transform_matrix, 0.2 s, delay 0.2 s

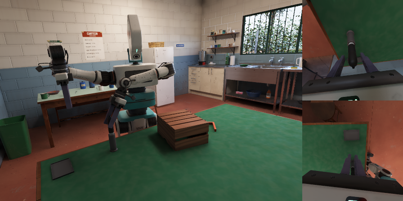R 458 -452 327, -2 3 -100, -100 -7 2, 14. L 414 -273 176, 13 -48 -87, 97 25 0, 64. Base. Camera 1371 -314 555, -92 30 -26, 32 95 -5
right matrix: 0.071 -0.997 -0.018 0.458 -0.997 -0.071 0.032 -0.452 -0.033 0.015 -0.999 0.327; gripper: 0.014
left matrix: -0.217 0.968 0.126 0.414 0.839 0.251 -0.482 -0.273 -0.498 0.002 -0.867 0.176; gripper: 0.064
base: 0.000 0.000 0.000

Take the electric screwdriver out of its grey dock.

right matrix: 0.001 -1.000 0.002 0.461 -1.000 -0.001 0.002 -0.460 -0.002 -0.002 -1.000 0.327
left matrix: -0.215 0.968 0.127 0.414 0.840 0.250 -0.482 -0.272 -0.498 0.003 -0.867 0.166
